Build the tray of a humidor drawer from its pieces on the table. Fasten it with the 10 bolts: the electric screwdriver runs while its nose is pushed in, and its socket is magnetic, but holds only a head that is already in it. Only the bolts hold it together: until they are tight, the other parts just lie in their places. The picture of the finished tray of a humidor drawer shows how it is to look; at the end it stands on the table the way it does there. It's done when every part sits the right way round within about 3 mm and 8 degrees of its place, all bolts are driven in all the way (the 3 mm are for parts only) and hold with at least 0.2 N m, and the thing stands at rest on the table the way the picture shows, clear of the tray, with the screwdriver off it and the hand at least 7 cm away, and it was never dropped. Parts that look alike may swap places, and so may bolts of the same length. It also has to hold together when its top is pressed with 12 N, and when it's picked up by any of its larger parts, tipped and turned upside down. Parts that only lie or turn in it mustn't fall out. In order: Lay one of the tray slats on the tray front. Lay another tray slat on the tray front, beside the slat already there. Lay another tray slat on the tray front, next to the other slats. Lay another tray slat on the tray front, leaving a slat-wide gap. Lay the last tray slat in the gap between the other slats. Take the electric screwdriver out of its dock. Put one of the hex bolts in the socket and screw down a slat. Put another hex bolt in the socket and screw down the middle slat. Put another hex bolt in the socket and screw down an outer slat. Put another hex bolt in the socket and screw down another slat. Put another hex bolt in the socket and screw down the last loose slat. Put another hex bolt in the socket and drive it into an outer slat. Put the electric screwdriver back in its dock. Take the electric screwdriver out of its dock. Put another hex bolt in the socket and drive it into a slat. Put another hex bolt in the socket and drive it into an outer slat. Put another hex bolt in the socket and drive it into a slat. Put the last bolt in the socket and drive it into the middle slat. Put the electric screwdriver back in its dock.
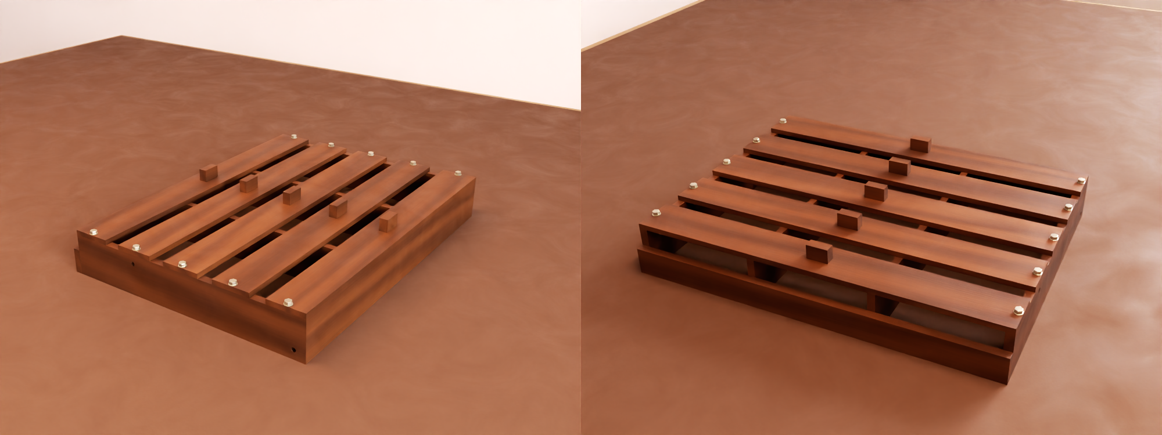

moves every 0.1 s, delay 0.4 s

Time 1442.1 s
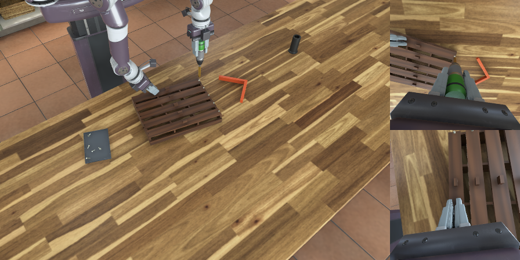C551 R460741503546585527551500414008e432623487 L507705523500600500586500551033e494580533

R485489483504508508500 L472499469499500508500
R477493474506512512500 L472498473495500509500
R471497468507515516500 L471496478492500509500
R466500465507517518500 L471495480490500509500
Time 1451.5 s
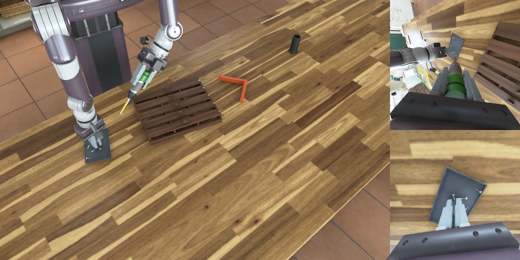C551 R407750438500600499433500426008e403623447 L449702470445571455567569528033e470597521

hold
R499500501501500501503
R500499501501500501503
R500499502501500501495
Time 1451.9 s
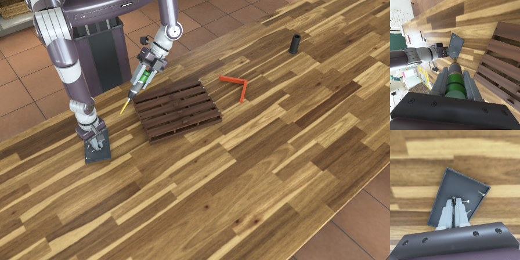C551 R408753438500600499433499426008e404626447 L449702470446571455567569528033e470598522

R500499502 Le502500497
hold
hold
hold
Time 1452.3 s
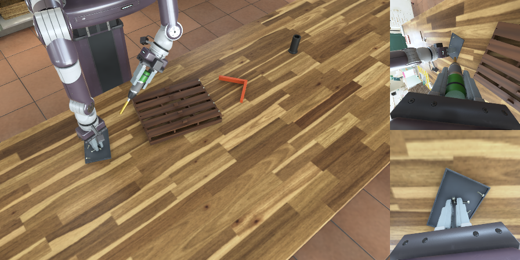C551 R408753437501600499433500426011e404626447 L449702470446571455567569528033e470598522

R500499501
hold
R501500500
hold
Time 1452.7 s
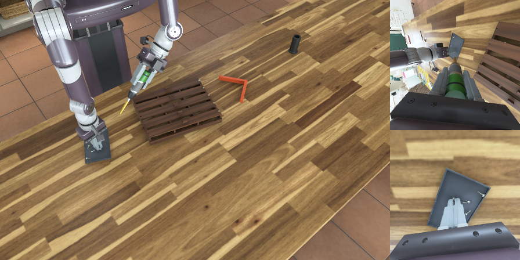C551 R408753437501600499433500426003e404626447 L449702470445571455567569528033e470597522

R501500501
R501500501501500501495
R500500501
hold
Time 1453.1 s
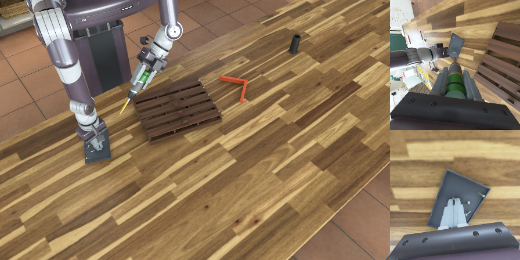C551 R408753437501600499433500426003e404626447 L449702470445571455567569528033e470597522

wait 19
R499495500
R499490500501499501500
R500483501501497500500
R501478503502495499500
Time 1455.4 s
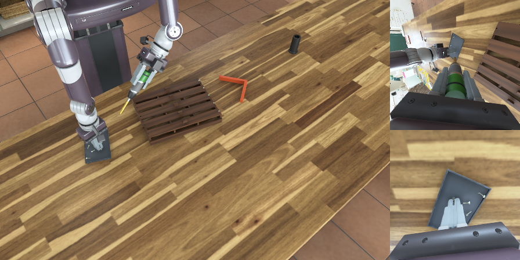C551 R409753437501600499433500426002e404627447 L449702470445571455567569528033e470598522

R501481504502492497500 L499499501
R501488505502489495500 L498498501
R501493505501488493500e489496503 L497499500
R501494504500488492500e487497505 L496499499
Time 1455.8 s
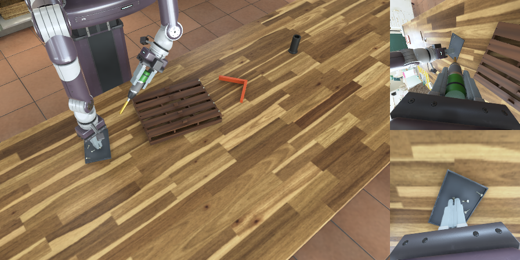C551 R409749437501600499435500424002e403623447 L449702470445571455567569528033e470597521

R501494505500488493500e487498506 L496499500e499502499
R502491506500481490500e482498508 L490499497499500501500
R503490509500470483500 L478501491e488505491
R503490510498463478500 L472503487
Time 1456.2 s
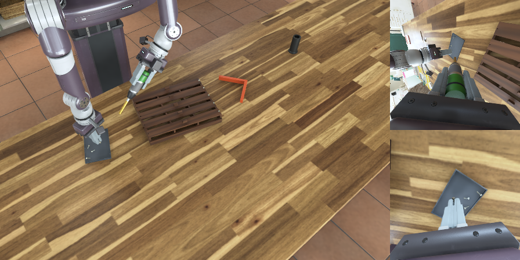C551 R409743437507600503447506416002e401617446 L448702470446571455567569528033e470598522

R503490508495461476500 L473505487
R504490508492462475500 L480506489
R504490509490465475500 L490505494
R503490508490472478500e478512502 L497502498
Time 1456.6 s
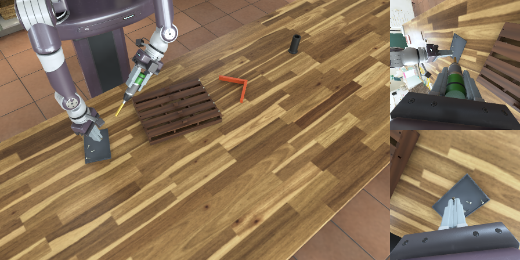C551 R411740439522597507476512404002e393616449 L443703467445570455566569528033e466599521

R502493506492481484500
R502495505495488490500
L500498501
L500500501500500501500
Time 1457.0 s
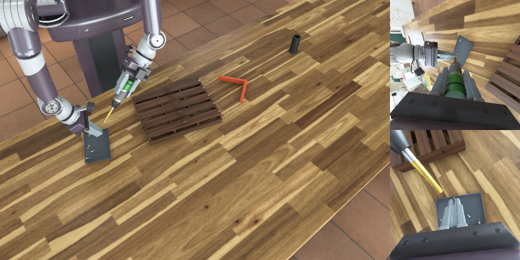C551 R412736442549586517534500406002e381619448 L434706462445571455566569528033e461602517

hold
hold
hold
hold
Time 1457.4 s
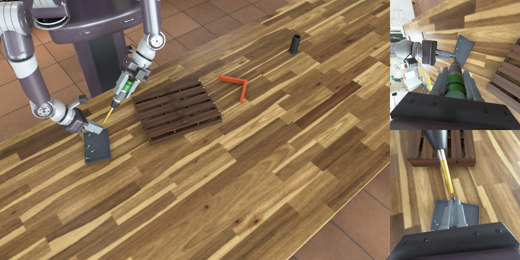C551 R413734444559578521550486415002e377622449 L434706462445570455566570528033e461603517

hold
R500499501
hold
hold
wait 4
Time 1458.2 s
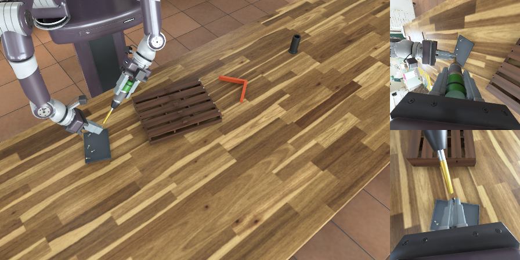C551 R413734443558578521550486414002e377622449 L434706462445570455566570528033e461603517

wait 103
L500499501
L499500499
L499501498
L499503498
R500498501 L498503498
L497502498
L498501499
L498502500
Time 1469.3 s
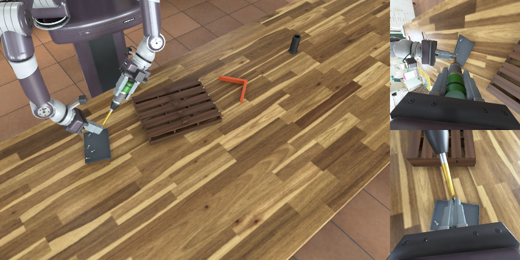C551 R413734443558578521550486414002e377622449 L434707461445570455566570528033e461604517

L497503500
L497503499
L497502499
L498502499
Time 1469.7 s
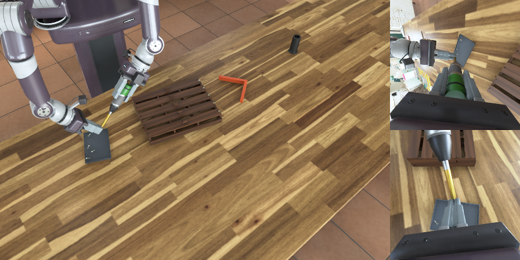C551 R413734443558578521550486414002e377622449 L432709459445570455566570528033e460606515

L498501499
hold
L499499501
L500498501
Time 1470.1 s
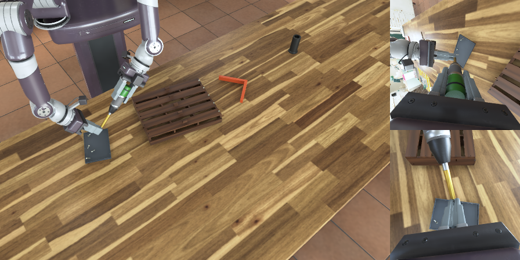C551 R412735443558579521550486414002e377622449 L432710459445570455566570528033e460607515

L500498501
L501498501
hold
hold
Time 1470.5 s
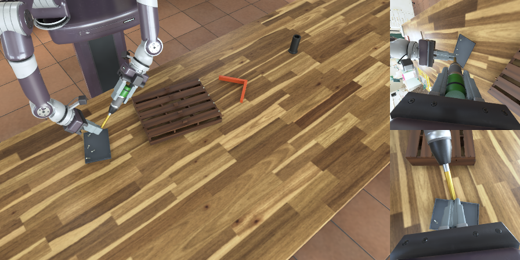C551 R412734443558579521550486414002e377622449 L432710459445570455566570528033e460607515

hold
hold
hold
hold
hold
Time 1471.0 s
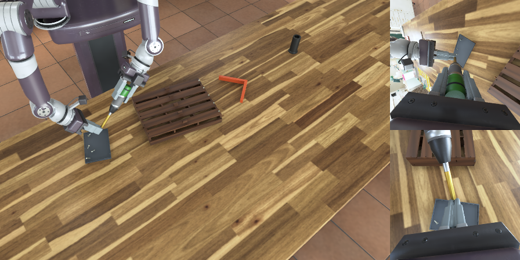C551 R413734443558579521550486414001e377622449 L432709459445570455566570528033e460606515

hold
hold
hold
hold
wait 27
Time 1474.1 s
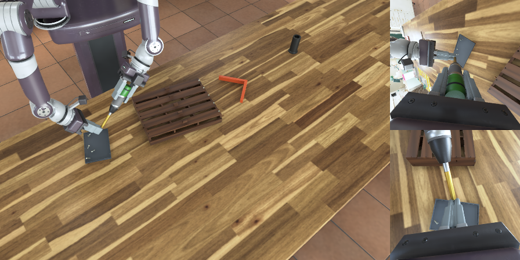C551 R413734443558579521550486414001e377622449 L432709459445570455566570528033e460606515

hold
hold
hold
hold
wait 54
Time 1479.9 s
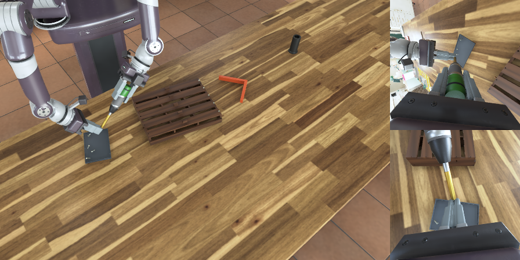C551 R413734443558579521550486414001e377622449 L432709459445570455566570528033e460606515

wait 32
R501499503500500500514
R501499503500500500508
hold
hold
R500499501 L501497502
